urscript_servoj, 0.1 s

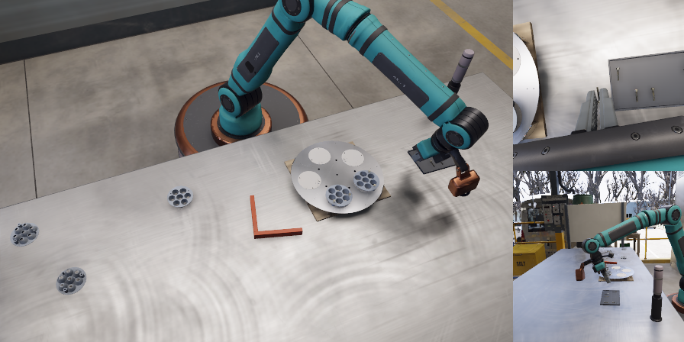R joints -47 23 87 8 93 20, 528 552 58, -37 -18 -91, -44 90 0, 6. Base. Camera 1384 88 1046, -63 -1 -78, -2 100 0
servoj([-0.8216, 0.3996, 1.5167, 0.1472, 1.6218, 0.3474])
rq_move(241)
set_base([0.000, 0.000, 0.0000])

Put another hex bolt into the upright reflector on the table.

servoj([-0.7588, 0.2890, 1.6431, 0.1269, 1.4799, 0.4280])
rq_move(255)
set_base([0.000, 0.000, 0.0002])
